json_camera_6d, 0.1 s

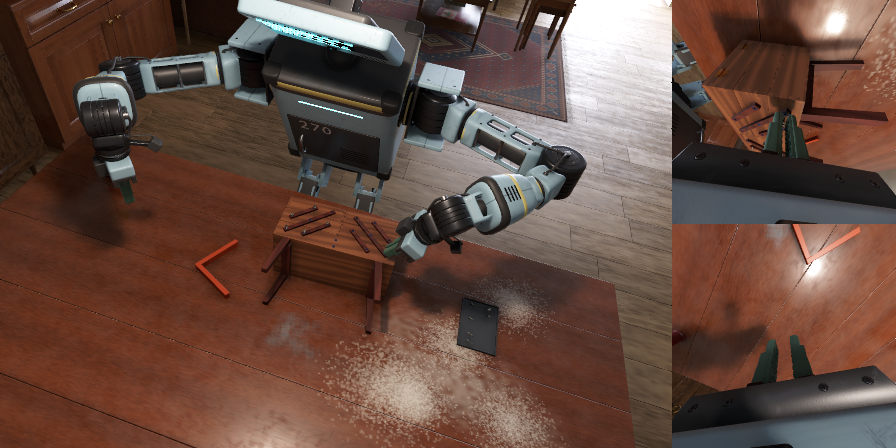R -478 -68 1082, -10 68 73, 50 67 -55, 18. L 130 61 1121, -51 36 78, -42 68 -59, 6. Base. Camera 1019, 9 -68 -73
{"right": {"position": [-0.478, -0.068, 1.082], "rotation": [0.859, -0.312, 0.406, 0.502, 0.665, -0.552], "gripper": 0.018}, "left": {"position": [0.130, 0.061, 1.121], "rotation": [0.749, 0.633, 0.195, -0.423, 0.684, -0.593], "gripper": 0.006}, "base": [0.000, 0.000, 0.000]}

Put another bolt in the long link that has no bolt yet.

{"right": {"position": [-0.478, -0.069, 1.082], "rotation": [0.859, -0.312, 0.406, 0.503, 0.665, -0.552], "gripper": 0.018}, "left": {"position": [0.130, 0.063, 1.122], "rotation": [0.749, 0.633, 0.194, -0.423, 0.683, -0.595], "gripper": 0.000}, "base": [0.000, 0.000, 0.000]}
